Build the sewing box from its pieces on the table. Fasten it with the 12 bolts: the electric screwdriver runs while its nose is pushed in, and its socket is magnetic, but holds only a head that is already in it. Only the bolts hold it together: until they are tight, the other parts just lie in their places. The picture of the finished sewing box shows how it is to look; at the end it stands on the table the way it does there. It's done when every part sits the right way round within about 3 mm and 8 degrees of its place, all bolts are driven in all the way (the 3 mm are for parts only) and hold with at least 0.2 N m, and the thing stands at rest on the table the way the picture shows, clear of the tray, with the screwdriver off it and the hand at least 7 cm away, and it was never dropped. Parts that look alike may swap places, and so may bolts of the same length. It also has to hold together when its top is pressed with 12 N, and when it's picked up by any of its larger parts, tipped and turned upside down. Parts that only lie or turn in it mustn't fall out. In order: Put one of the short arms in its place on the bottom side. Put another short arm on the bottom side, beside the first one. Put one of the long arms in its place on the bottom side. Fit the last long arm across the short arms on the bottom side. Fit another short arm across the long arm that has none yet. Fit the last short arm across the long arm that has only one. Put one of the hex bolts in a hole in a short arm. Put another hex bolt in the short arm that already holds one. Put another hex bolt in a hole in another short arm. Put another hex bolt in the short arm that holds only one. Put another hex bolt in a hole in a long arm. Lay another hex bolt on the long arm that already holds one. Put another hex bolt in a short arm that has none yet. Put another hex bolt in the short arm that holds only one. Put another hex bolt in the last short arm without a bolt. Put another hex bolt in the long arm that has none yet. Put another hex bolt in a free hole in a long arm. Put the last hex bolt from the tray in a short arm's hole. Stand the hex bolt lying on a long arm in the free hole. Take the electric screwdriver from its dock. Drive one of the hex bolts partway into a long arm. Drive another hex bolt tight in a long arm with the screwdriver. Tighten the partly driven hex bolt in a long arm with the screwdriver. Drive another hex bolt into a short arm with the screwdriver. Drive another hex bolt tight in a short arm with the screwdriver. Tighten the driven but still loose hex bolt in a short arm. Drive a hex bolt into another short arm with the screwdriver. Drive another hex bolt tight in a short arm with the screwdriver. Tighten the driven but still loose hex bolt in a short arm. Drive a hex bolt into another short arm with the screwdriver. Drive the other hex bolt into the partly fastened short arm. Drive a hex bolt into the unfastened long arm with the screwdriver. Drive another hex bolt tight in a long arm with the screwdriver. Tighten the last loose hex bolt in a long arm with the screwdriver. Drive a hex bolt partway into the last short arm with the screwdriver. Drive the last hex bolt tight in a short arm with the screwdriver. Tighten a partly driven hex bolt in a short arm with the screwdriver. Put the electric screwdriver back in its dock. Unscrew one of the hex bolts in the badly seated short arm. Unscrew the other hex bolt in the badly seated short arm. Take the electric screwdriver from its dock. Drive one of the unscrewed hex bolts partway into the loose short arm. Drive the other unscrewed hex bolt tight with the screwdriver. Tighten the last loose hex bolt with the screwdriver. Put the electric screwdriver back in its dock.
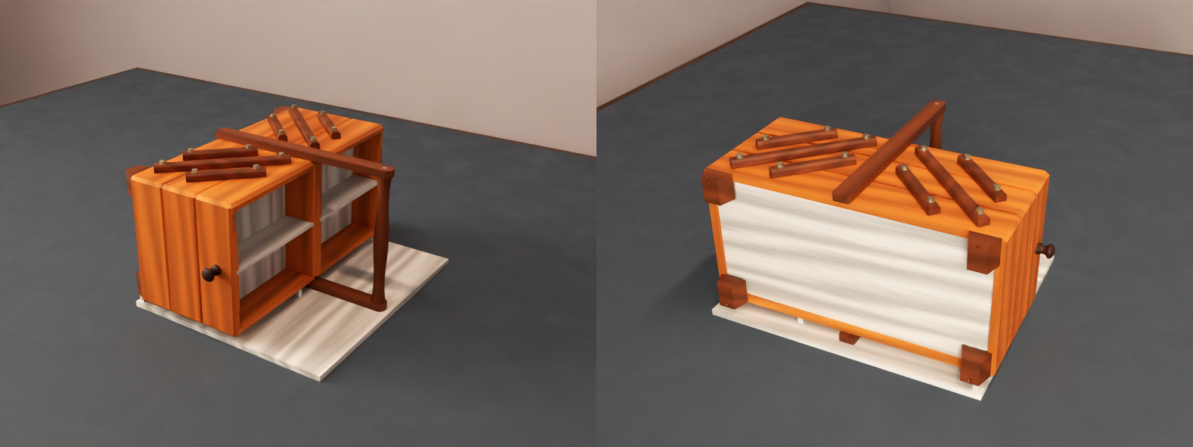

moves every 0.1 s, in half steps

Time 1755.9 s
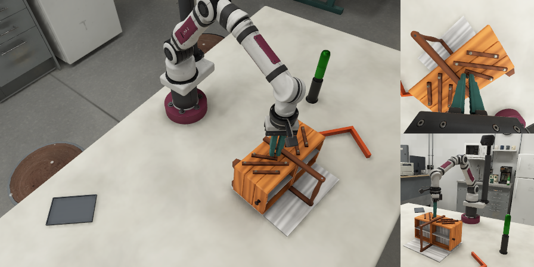C551 R544688381500600501400500501012

hold
hold
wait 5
R499500498500520500500
R499500498500552500500
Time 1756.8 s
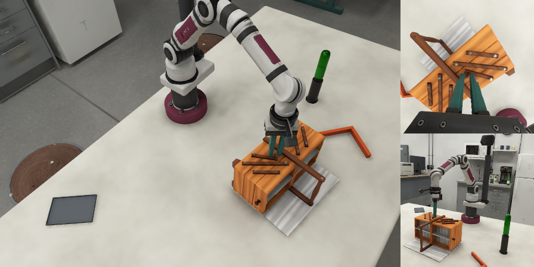C551 R544688381500600501400500503012

R500500500500574500500
R500500500500582500500
R500500500500584500500
R498500501500584500500
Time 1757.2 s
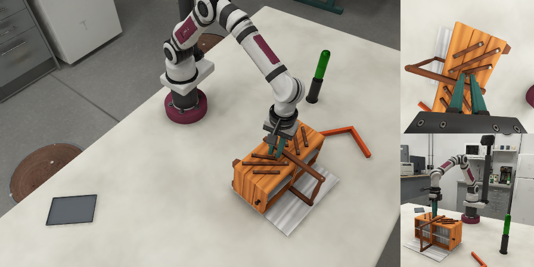C551 R544688381501600501421500561012

R498500501500584500500
R500500500500582500500
R503500500500584500500
R503500500501584502500
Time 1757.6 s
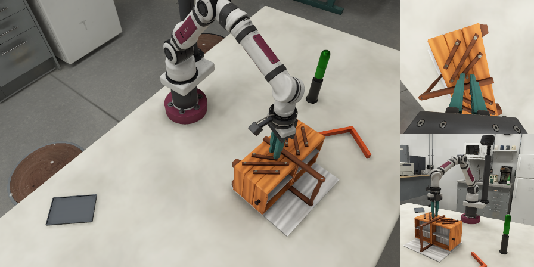C551 R544688381501600500471501596012

R500500500501582502500
R500500500500582500500
R500500500500584500500
R500500500500584500500
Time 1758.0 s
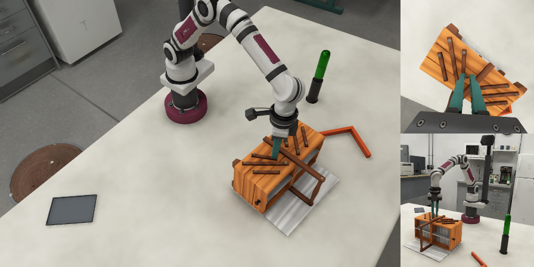C551 R544688382501600499532500595012

R500500500500582500500
R500500500500582500500
R500500500500584500500
R500500500500584500500
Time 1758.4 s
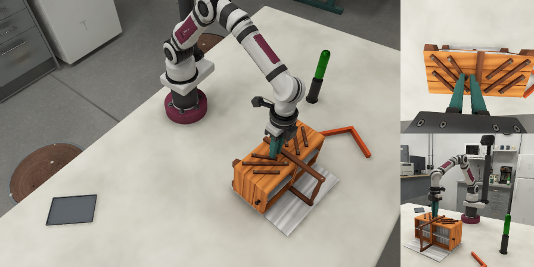C551 R545688382500600499582500558012

R500500500500582500500
R499502498500582500500
R500502500500584500500
R500500500500584500500
